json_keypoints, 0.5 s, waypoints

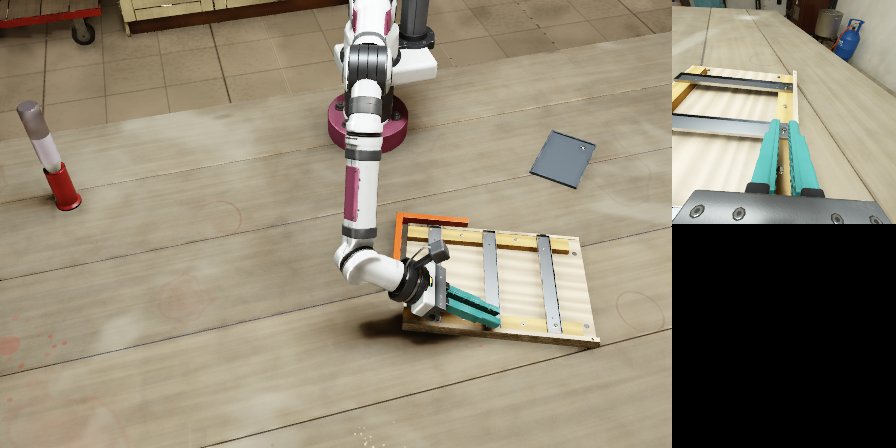R 536 42 794, 33 83 -45, 93 -36 0, 10. Camera 1045 -352 1668, -65 18 -74, 26 97 0
{"arm": {"points": [496.4, -57.5, 848.1, 521.5, 47.6, 793.8, 549.6, 36.7, 793.8]}}

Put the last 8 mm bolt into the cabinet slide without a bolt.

{"arm": {"points": [495.1, -61.0, 856.6, 519.9, 43.9, 801.8, 548.1, 33.1, 802.0]}}
